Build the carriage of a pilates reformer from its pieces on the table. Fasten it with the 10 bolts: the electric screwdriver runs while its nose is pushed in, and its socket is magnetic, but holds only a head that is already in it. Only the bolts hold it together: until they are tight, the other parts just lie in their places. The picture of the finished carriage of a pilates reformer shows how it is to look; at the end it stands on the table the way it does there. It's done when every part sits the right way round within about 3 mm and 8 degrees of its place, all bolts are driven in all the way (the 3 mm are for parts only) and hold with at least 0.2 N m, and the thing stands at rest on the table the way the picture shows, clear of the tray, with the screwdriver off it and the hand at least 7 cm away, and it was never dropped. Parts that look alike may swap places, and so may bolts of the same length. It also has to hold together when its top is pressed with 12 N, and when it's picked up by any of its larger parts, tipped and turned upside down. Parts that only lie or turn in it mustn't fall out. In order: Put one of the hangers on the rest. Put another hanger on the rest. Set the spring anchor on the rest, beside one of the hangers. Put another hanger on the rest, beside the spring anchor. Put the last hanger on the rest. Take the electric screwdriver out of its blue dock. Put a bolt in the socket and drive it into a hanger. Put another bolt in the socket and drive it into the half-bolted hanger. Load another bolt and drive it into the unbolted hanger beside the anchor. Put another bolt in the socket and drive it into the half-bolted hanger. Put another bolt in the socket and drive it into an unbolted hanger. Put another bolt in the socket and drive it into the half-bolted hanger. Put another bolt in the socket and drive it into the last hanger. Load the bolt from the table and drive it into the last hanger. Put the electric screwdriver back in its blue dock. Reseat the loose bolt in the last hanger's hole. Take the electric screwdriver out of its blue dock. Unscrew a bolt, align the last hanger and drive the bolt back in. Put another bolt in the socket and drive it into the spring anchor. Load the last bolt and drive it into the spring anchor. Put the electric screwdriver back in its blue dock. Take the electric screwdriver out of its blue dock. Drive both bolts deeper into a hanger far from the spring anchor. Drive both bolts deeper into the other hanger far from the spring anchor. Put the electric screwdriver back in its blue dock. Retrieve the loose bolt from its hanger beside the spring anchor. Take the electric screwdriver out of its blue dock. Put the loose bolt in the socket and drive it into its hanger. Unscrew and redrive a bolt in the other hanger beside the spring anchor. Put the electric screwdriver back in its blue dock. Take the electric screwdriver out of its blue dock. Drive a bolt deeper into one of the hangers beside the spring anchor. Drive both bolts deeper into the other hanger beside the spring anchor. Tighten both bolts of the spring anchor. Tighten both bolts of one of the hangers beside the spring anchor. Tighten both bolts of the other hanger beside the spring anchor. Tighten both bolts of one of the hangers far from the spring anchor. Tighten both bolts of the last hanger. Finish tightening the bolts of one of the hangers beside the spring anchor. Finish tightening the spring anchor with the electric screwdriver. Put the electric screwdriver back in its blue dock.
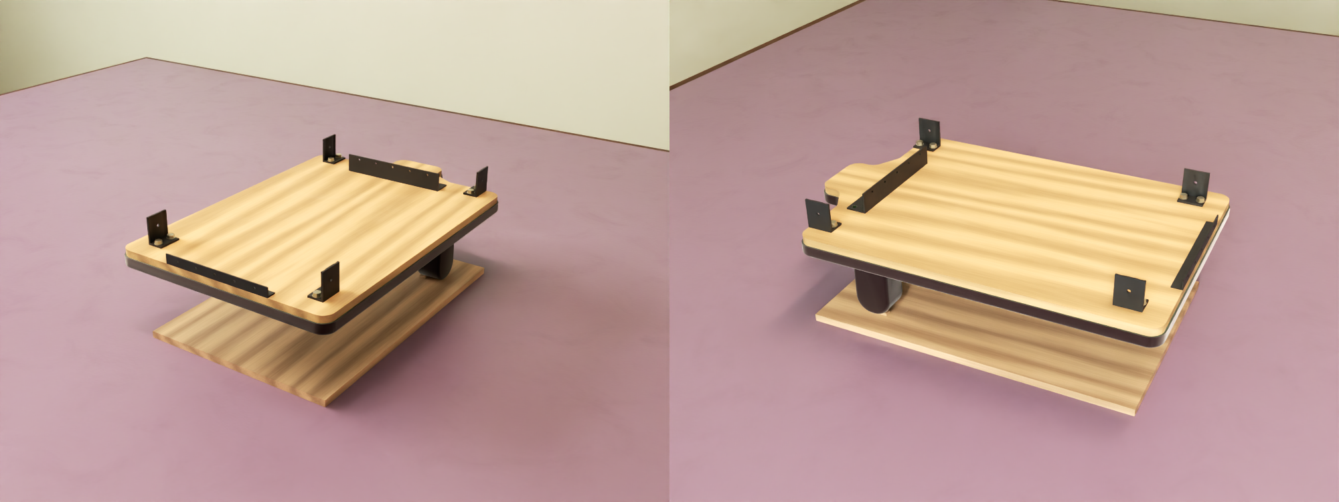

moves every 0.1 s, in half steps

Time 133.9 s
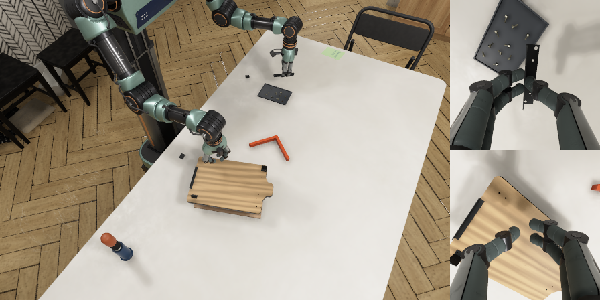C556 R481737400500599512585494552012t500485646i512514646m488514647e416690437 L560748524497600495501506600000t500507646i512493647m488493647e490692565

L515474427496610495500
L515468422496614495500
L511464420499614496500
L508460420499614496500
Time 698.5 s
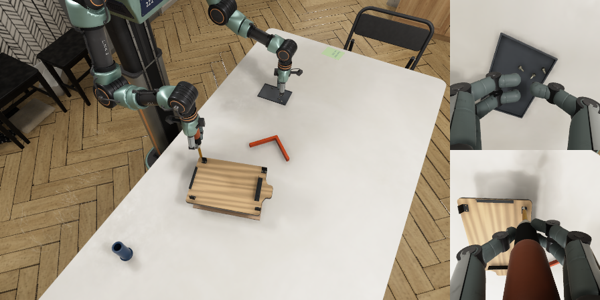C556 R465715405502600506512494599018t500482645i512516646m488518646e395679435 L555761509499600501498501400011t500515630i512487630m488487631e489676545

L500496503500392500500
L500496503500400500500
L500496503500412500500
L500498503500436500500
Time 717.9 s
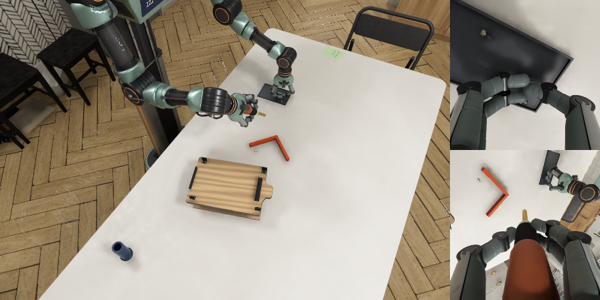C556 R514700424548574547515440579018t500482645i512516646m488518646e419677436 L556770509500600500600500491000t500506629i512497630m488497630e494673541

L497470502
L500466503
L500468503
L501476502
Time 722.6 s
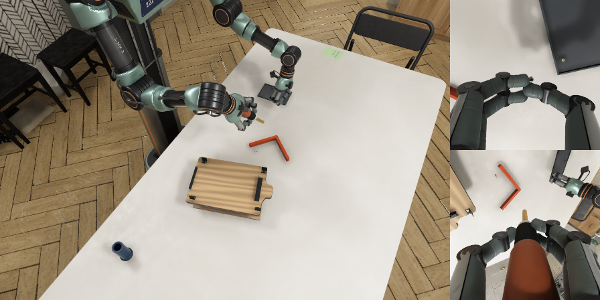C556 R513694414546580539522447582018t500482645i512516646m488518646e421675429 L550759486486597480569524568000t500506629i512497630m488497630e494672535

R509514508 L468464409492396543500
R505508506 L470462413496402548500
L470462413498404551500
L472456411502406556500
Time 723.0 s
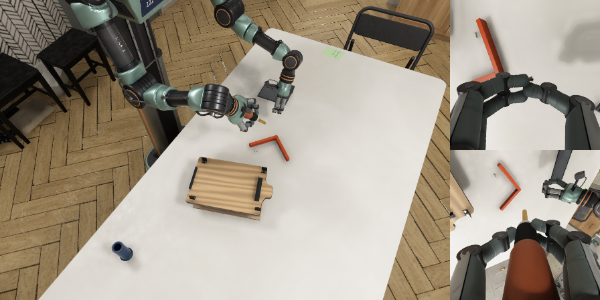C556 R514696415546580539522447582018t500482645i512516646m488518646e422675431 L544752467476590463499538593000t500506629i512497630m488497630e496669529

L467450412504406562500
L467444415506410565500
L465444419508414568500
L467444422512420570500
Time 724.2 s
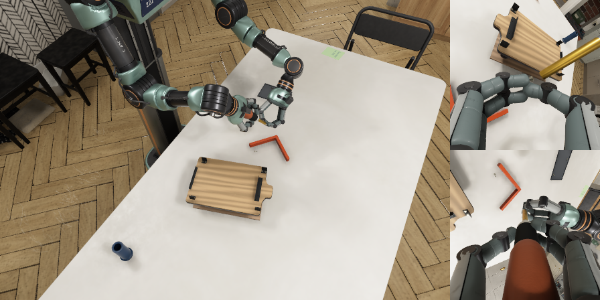C556 R514696415546580539522447582018t500482645i512516646m488518646e422676431 L529724427456559432416446507000t500506629i512497630m488497630e498661515

hold
hold
hold
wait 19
Li500502499
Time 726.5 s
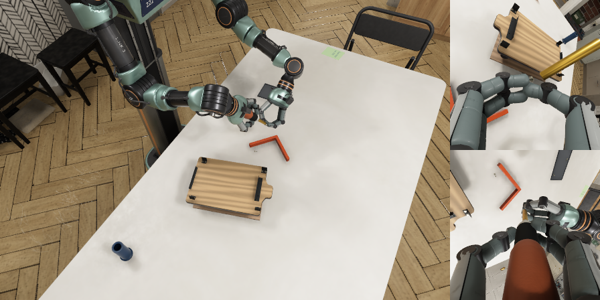C556 R514696415546580539522447582018t500482645i512516646m488518646e422676431 L529724427456559432416446508000t500506629i512497630m488497630e498661515

hold
hold
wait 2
R498498501
R502502499
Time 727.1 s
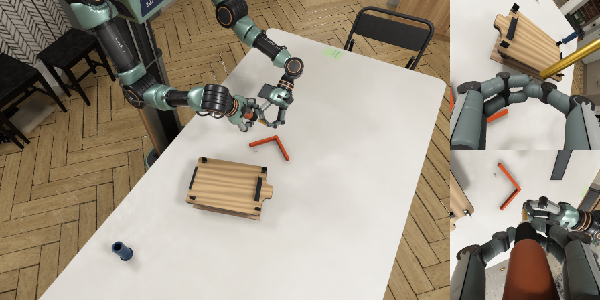C556 R514696415546580539522447582018t500482645i512516646m488518646e422676431 L529724427456559432416446508000t500506629i512497630m488497630e498661515

R503504498
R503506500 L498496504
R504506505
R502504506
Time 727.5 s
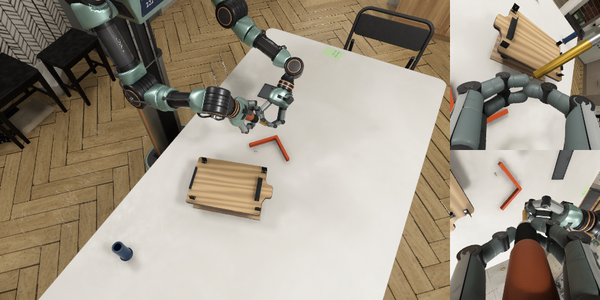C556 R515698414546580539522447582018t500482645i512516646m488518646e422675431 L529724427456559432416446508000t500506629i512497630m488497630e498661515

R502502506
R501502504
R501502504 Lm500502499
hold
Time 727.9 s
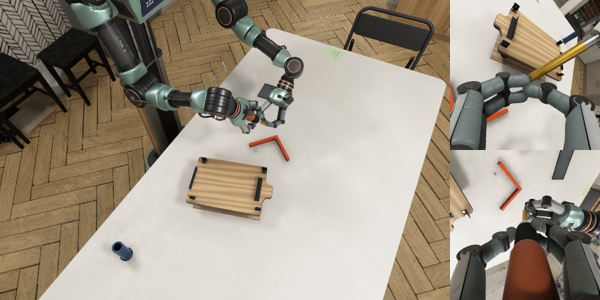C556 R516699415546580539522447582018t500482645i512516646m488518646e423675432 L529724427456559433416446507000t500506628i512497630m488497630e498661515

R500500503495494496500
R500500503481468484500
R500500503468442474500
R500498500462428469500
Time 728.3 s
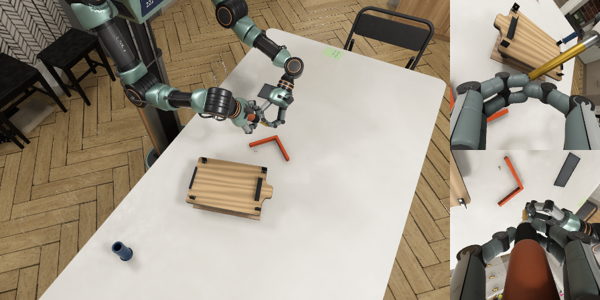C556 R516699415546580539499456590018t500482645i512516646m488518646e423675432 L529724427456559432416446507000t500506629i512496630m488497630e498661515

R500498500468442474500 Lt500498499
R500498503495492496500
R498498504521542519500
R496498505535568531500
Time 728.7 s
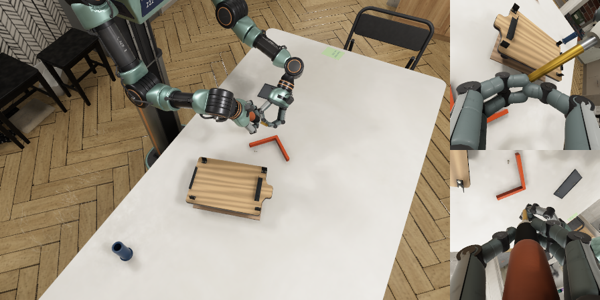C556 R516700415545580540488461591018t500482645i512516646m488518646e424675431 L529724427456559432416446508000t500506629i512496630m488497630e498661515

R496498505539572533500
R498496504541576535500 L497496502
R498496504539576533500
R498496504539574533500
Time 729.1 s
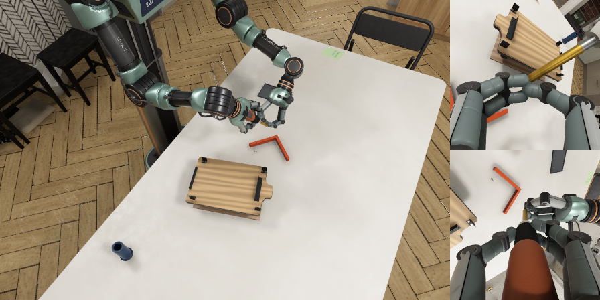C556 R516700415547580538543442569018t500482645i512516646m488518646e423676433 L529724427456559432416446508000t500506629i512496630m488497630e498661515

R498498504531558525500
R500498503505508504500
R500498503479458481500
R500498500463432470500
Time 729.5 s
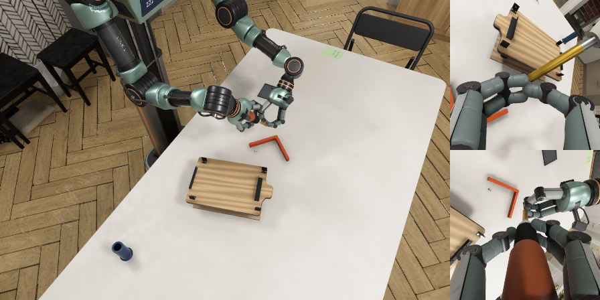C556 R516700416547580538552440561018t500482645i512516646m488518646e423676433 L529724427456559432416446508000t500506629i512496630m488497630e498661515

R497498500463434470500
R497496500476460481500
R496494501491484492500
R497492502
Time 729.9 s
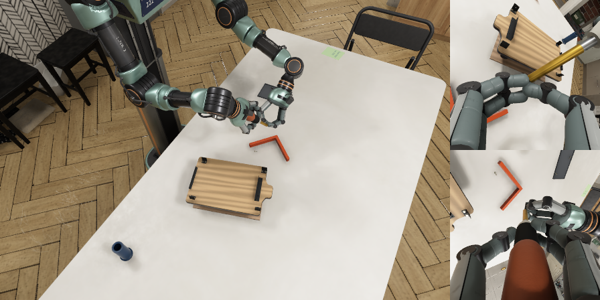C556 R516699415547580539522447582018t500482645i512516646m488518646e423676432 L529724426456559432416446508000t500506629i512496630m488497630e498661515

R498492501
hold
hold
hold
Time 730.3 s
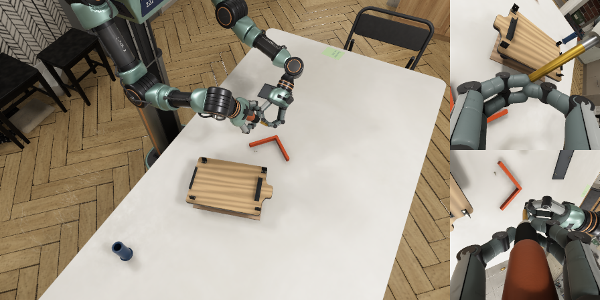C556 R516699415546580539522447582018t500482645i512516646m488518646e423675432 L529724427456559432416446508000t500506629i512497630m488497630e498661515

hold
hold
hold
hold
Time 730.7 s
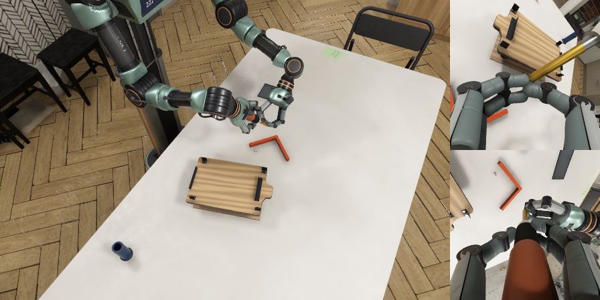C556 R516699415546580539522447582018t500482645i512516646m488518646e423675432 L529724427456559432416446508000t500506629i512497630m488497630e498661515

hold
hold
hold
hold
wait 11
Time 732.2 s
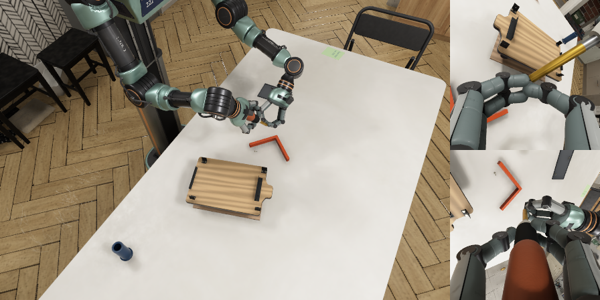C556 R516699415546580539522447582018t500482645i512516646m488518646e423675432 L529724427456559432416446508000t500506629i512497630m488497630e498661515

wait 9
L497498502i500501499m500501500
Lt500502500i500497500m500497500
Lt500506500i500492500m500492500
Lt500508501i500490501m500490501
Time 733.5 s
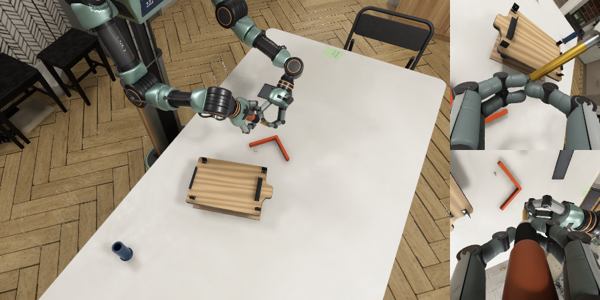C556 R516699415546580539522447582018t500482645i512516646m488518646e423675432 L529724427456559433416446508000t500509629i512493630m488493630e498661515

R497496502 Lt500507501m500492501
hold
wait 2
R496496501 L499500506
R493492498498500501500 L502506513501502494500
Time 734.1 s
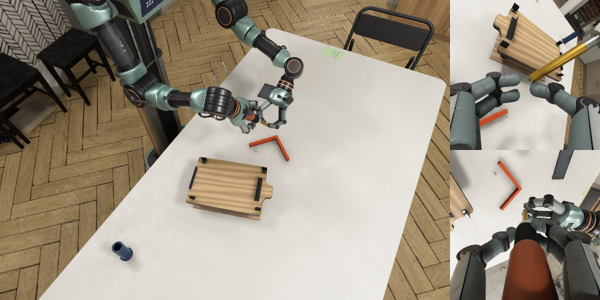C556 R516699415547579539522447582018t500482645i512516646m488518646e423676432 L529724427456559432416446508011t500515630i512486631m488486631e498661515

R486492491 L505516526500506487500
R476494481496502505500 L509528543500512480500
R461502467493502510500 L516540563503516473500
R447510452488504514500 L523546575503520468500
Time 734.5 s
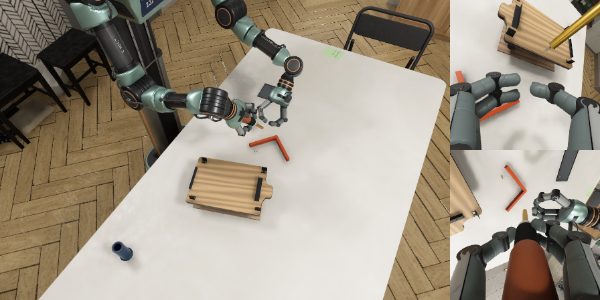C556 R511699411544582536525450583018t500482645i512516646m488518646e420675428 L532730434459565436411457513011t500515630i512486631m488486631e497664519

R436518443487504517500 L522552583505524464500
R429522441486504518500 L521552586505526464500
R426522440484504519500 L520550587507526465500
R422522438483506520500 L521548592508528464500
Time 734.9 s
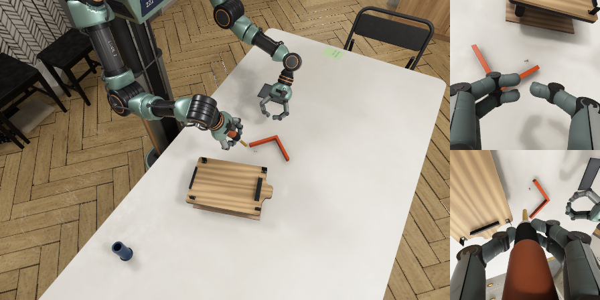C556 R497704398534590527532462587018t500482645i512516646m488518646e411674421 L537742452467577445406480529011t500515630i512486631m488486631e495669527

R422518438482506523500 L519544593509530466500
R422512438482504523500 L517542594511530467500
R424508437484504522500 L516540595512532469500
R424510437484504522500 L516534595513534470500
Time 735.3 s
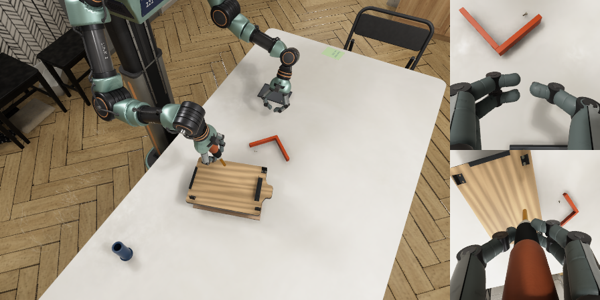C556 R481708384520597515540478589018t500482645i512516646m488518646e401671413 L541751471475587458412498548011t500515630i512486631m488486631e492673535

R426514440483504520500 L516528595514534472500
R427520442484504519500 L511526596516536471500
R430522450486504518500 L509526600517538473500
R442520458487502517500 L509522603518540474500
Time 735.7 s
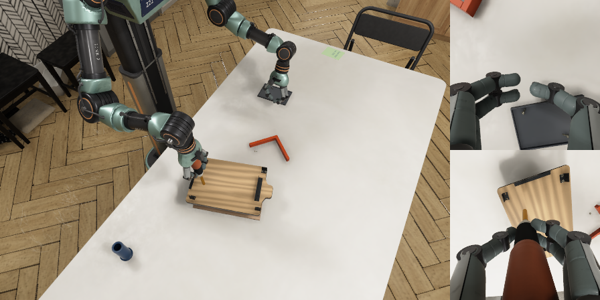C556 R466712372507600504545494589018t500482645i512516646m488518646e393668408 L544757491485595473428508569011t500515630i512486631m488486631e487676544

R460516473491502512500 L510516604519540476500
R479510485495502506500 L511512606521542477500
R492504496497500502500 L511508599521542482500
L509506590521538485500
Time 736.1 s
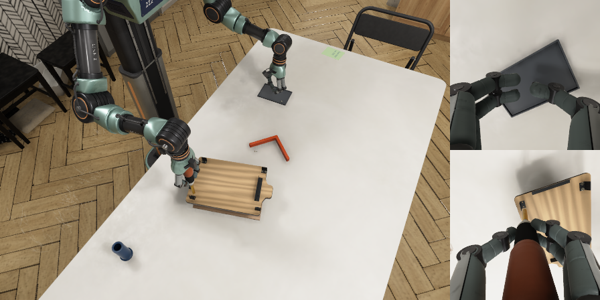C556 R460715368501600500546500589018t500482645i512516646m488518646e391667407 L547760512494599490453507588011t500515630i512486631m488486631e483678554

L506502572518532487500
L504500552513522490500
L501498532508514494500
L501498514
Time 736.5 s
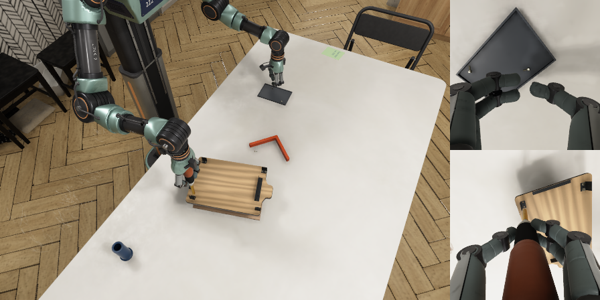C556 R460715368501600499546500589018t500482645i512516646m488518646e391667408 L548761524500600499469501595011t500515630i512486631m488486631e480679559

L499498506
hold
hold
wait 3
Ri500479491
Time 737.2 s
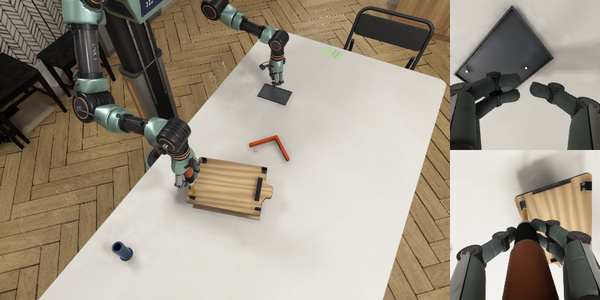C556 R460715367501600499545500589018t500482645i512516646m488518646e391667408 L548761524501600500470500595011t500515630i512486631m488486631e480679559

hold
hold
hold
hold
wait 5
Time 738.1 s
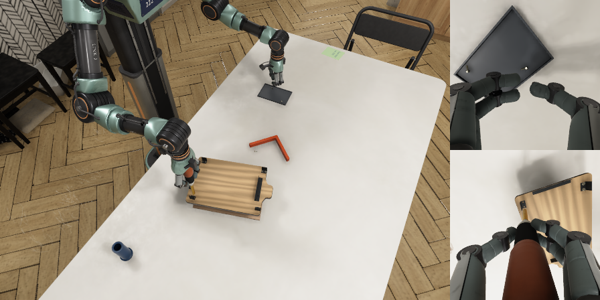C556 R460715367501600499545500589018t500482645i512516646m488518646e391667408 L548761524501600500470500595011t500515630i512486631m488486631e480679559

hold
hold
hold
hold
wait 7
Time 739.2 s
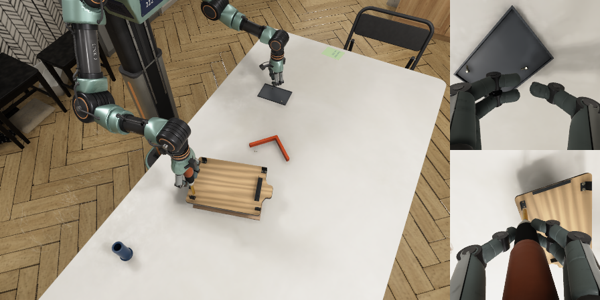C556 R460715367501600499545500589018t500482645i512516646m488518646e391667408 L548761524501600500470500595011t500515630i512486631m488486631e480679559

hold
R497498502
R497504502
R497510502
R497516502
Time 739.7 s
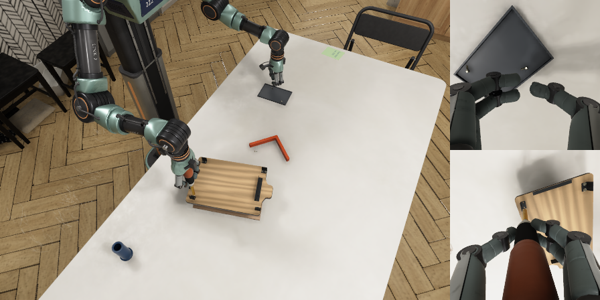C556 R460717367501600499545500589018t500482645i512516646m488518646e391667408 L548761524501600500470500595011t500515630i512486631m488486631e480679559

R497516502
R500514503
R500506503
hold
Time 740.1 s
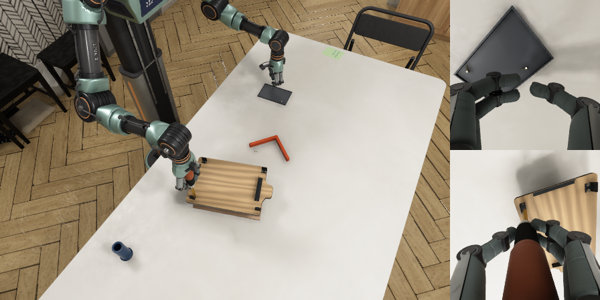C556 R460720368501600499546500589018t500482645i512516646m488518646e391668409 L548761524501600500470500595011t500515630i512486631m488486631e480679559

R498496501
hold
hold
hold
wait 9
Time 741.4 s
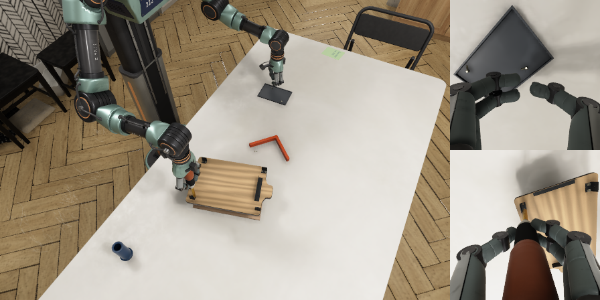C556 R460720367501600499545500589018t500482645i512516646m488518646e391668409 L548761524501600500470500595011t500515630i512486631m488486631e480679559

hold
hold
hold
hold
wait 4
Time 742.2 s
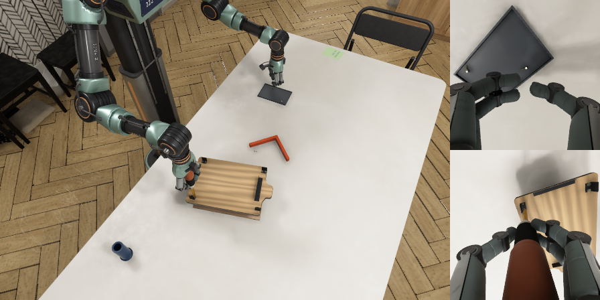C556 R460720367501600499545500589018t500482645i512516646m488518646e391668409 L548761524501600500470500595011t500515630i512486631m488486631e480679559

hold
hold
hold
hold
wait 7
